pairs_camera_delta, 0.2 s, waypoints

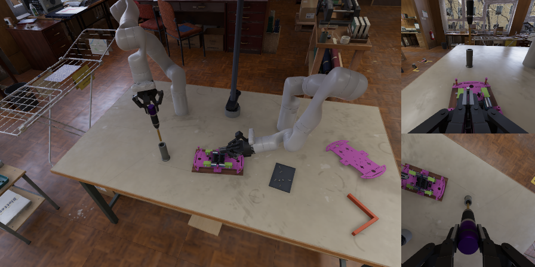R -217 -111 1013, 8 72 69, -98 19 -9, 32. L 115 80 1104, -90 17 40, 18 -70 69, 2. Camera 1712, -8 -72 -69

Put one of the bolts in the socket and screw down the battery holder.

R: position x=+0 y=-1 z=-1 rotation rx=-0.1 ry=+0.0 rz=+0.0 grip=-17 | L: position x=+7 y=-38 z=+29 rotation rx=+1.9 ry=+5.1 rz=+8.9 grip=-2
